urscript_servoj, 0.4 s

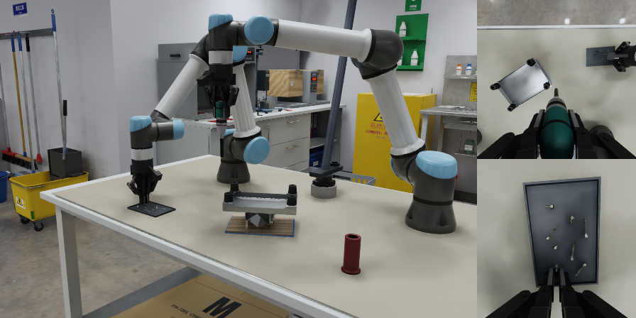R joints -18 16 125 141 90 73, 541 -432 28, 0 0 -100, 100 -1 0, 7. L joints 45 25 58 83 90 45, 437 -145 357, 0 0 -100, -1 -100 0, 35. Camera 1437 778 503, -74 -63 -22, -65 76 0
servoj([-0.3079, 0.2742, 2.1835, 2.4561, 1.5734, 1.2722]) # right
rq_move(235) # right
servoj([0.7846, 0.4322, 1.0146, 1.4430, 1.5725, 0.7774]) # left
rq_move(150) # left

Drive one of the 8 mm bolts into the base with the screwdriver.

servoj([-0.3079, 0.2765, 2.1843, 2.4591, 1.5734, 1.2722]) # right
rq_move(255) # right
servoj([0.7847, 0.4305, 1.0155, 1.4450, 1.5727, 0.7775]) # left
rq_move(180) # left
